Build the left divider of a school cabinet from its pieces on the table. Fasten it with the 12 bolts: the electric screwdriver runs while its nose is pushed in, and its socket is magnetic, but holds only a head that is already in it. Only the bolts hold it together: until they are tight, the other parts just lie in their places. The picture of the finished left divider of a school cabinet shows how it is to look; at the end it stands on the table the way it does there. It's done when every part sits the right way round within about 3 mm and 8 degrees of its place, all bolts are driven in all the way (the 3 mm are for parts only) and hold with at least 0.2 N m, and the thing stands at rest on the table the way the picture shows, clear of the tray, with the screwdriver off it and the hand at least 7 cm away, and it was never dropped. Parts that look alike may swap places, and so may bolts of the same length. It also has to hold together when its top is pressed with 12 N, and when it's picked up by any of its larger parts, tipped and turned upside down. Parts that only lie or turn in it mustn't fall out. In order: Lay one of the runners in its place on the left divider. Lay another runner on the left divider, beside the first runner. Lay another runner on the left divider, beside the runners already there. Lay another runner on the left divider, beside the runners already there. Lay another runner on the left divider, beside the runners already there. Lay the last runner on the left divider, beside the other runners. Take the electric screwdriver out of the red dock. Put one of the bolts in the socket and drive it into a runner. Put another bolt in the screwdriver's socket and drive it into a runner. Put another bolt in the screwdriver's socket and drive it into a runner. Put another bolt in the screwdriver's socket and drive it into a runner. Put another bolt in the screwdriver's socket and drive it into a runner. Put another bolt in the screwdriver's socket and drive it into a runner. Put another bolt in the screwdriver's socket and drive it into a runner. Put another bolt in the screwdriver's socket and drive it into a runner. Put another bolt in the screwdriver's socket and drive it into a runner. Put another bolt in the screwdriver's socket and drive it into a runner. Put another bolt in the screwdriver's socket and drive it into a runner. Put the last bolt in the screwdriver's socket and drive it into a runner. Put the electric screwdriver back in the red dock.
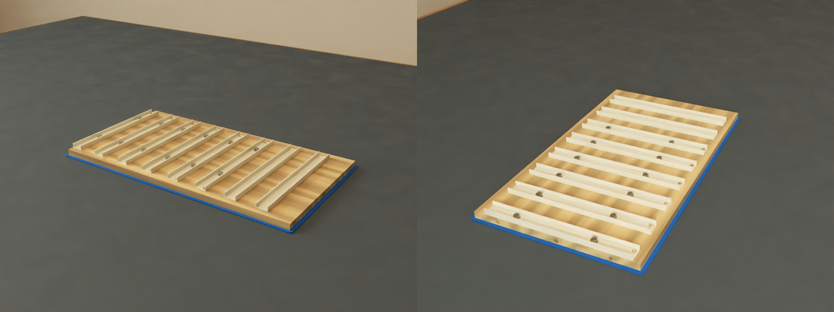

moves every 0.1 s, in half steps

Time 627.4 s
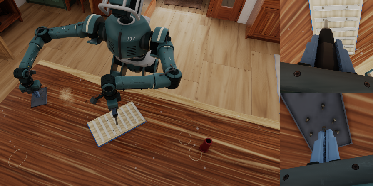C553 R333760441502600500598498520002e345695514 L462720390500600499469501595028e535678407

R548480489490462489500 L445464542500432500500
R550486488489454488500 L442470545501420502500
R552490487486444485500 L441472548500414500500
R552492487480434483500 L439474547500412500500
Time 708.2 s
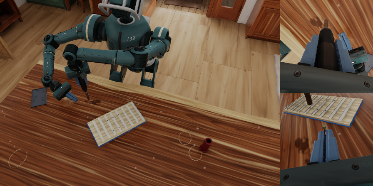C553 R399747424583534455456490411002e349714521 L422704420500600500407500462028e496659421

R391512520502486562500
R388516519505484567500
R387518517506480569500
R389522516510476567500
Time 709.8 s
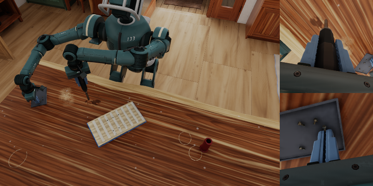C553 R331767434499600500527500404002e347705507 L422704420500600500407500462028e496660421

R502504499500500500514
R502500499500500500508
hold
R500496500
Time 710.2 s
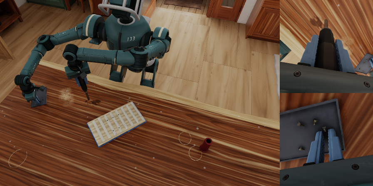C553 R331768434499600500527500404009e347705507 L422704420500600500407500462028e496660421

R503490501
R503486501
R503486501
R501492502500500500503
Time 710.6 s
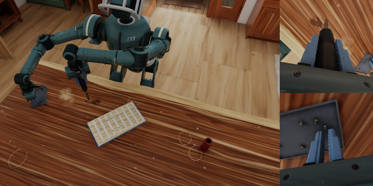C553 R332765434499600500527500404009e347704508 L422704420500600500407500462028e496660421

R501496502500500500503
R500500500500500500495
R500500500
hold
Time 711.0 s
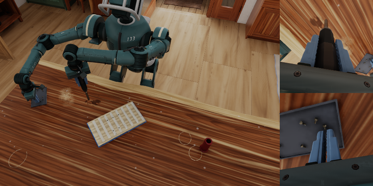C553 R332765434499600500527500404005e347704508 L422704420500600500407500462028e496660421

hold
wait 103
R501508502
R503518501
R503518501
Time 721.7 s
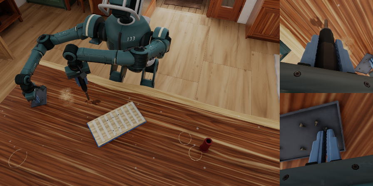C553 R332767435499600500527500404005e347705508 L422704420500600500407500462028e496660421

R502510499
R500504500
R500502500500500500495
hold
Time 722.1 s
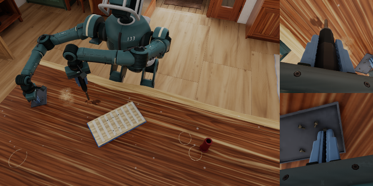C553 R332768435499600500527500404002e347705508 L422704420500600500407500462028e496660421

hold
hold
hold
hold
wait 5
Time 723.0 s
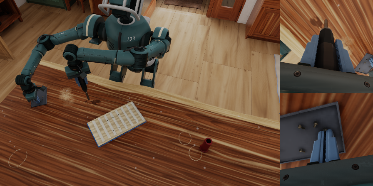C553 R332768434499600500527500404002e347705508 L422704420500600500407500462028e496660421

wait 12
R500500500
R502486499
R510470497499500498500
R535454493495504491500
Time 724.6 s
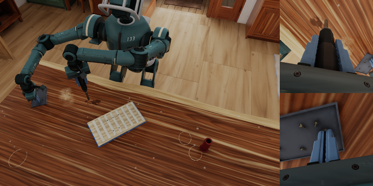C553 R333765434500600499527500404002e347704508 L422704420500600500407500462028e496660421

R563452490492510484500
R587462482487516475500
R604474478484520465500
R608480478484524456500
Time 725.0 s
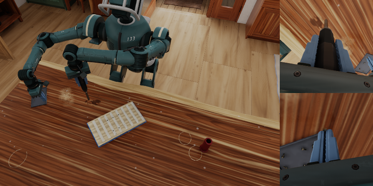C553 R351757431516598490515487402002e347703511 L422704420500600500407500462028e496660421

R611480479483526450500
R609480480483526446500
R609482480485526445500
R605482477487524444500
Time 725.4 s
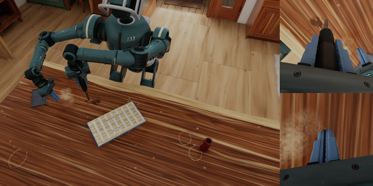C553 R375752427548583473488476404002e347705517 L422704420500600500407500462028e496660421

R604482478489522443500e503514514
R604488480492520441500
R605492485495520442500
R605494485495516442500
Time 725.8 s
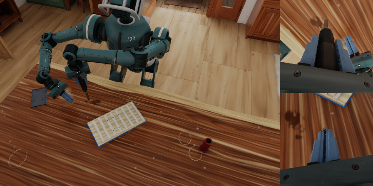C553 R397749423573555460464481409002e348710519 L422704420500600500407500462028e496660421

R604492483496514444500
R596496485499510449500
R583498487500506460500
R559498488498504474500
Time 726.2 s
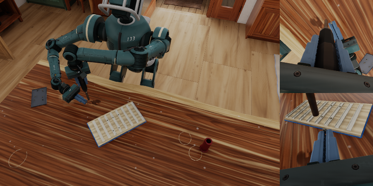C553 R418748420585524453453496412002e352722517 L422704420500600500407500462028e496660421

R537500492499502485500
R517500498
R504500500499500498500
hold
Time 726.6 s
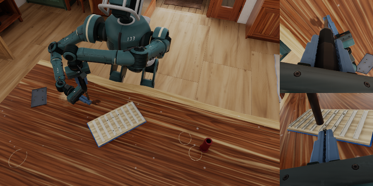C553 R423748419586518452452499412002e354726516 L422704420500600500407500462028e496660421

hold
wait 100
L502498499
L504502495
L505508493
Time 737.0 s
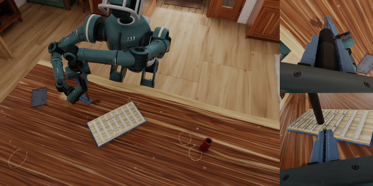C553 R423748419586518452452499412002e354726516 L422705419500600500407500462028e497660421

L505512493
L504510495
L502508499
L500508500
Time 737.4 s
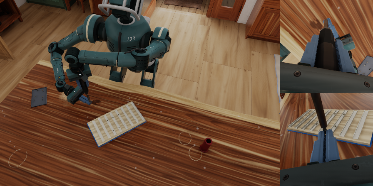C553 R423748419586518452452499412002e354726516 L423707418500600500407500462028e498661419

L500506500
L500504500
hold
hold
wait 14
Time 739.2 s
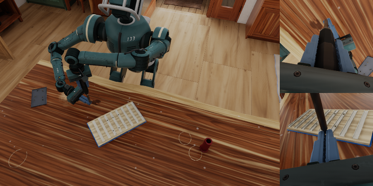C553 R423748419586518452452499412002e354726516 L423708418500600500407501462028e498661419

hold
hold
R500498500
hold
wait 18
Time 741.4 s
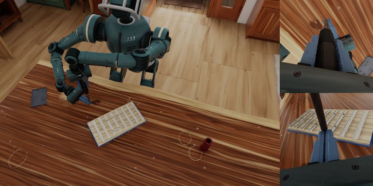C553 R423748419586518452452499412001e354726516 L423708418500600500407501462028e498661419

hold
hold
hold
hold
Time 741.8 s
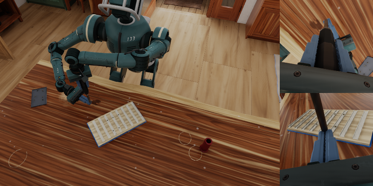C553 R423748419586518452452499412001e354726516 L423708418500600500407501462028e498662419

hold
hold
hold
hold
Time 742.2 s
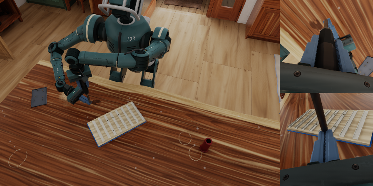C553 R423748419586518452452499412001e354726516 L423708418500600500407501462028e498662419

hold
hold
hold
hold
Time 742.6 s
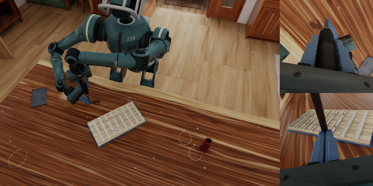C553 R423748419586518452452499412001e354726516 L423708418500600500407501462028e498662419

hold
hold
hold
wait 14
L498498501
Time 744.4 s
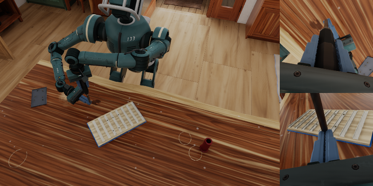C553 R423748419586517452452499412001e354726516 L423708418501600500407501462028e498662419

L496498502
hold
L498496501499500503500
hold
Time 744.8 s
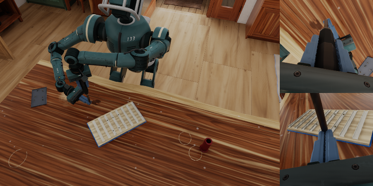C553 R423748419586517452452499412001e354726516 L423708418501600500407501462028e497661420

L499498498501514502500
L499500498501534502500
L500500500499554503500
L500498500499568503500
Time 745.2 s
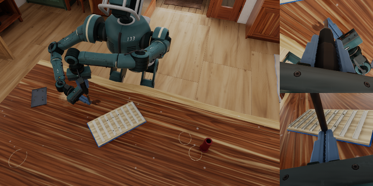C553 R423748419586518452452499412002e354726516 L422709418500600500400500492028e497662419

L498500501500578500500
L497500499500584500500
L496500502500588500500
L497498504498588501500
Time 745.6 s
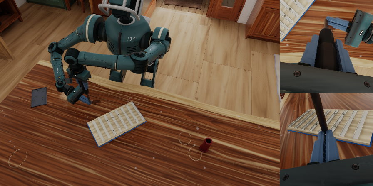C553 R423748419586518452452499412001e354726516 L422709418501600500411501546028e496665419

L497498504499588503500
L497498504501588502500
L497498504500584500500
L497498504500576500500
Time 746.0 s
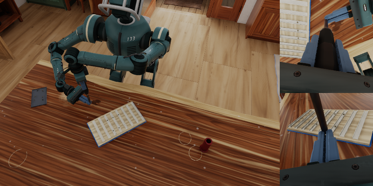C553 R423748419586518452452499412002e354726516 L422709419501600499457501590028e496667418

L499498503501552502500
hold
L500500500501504502500
hold
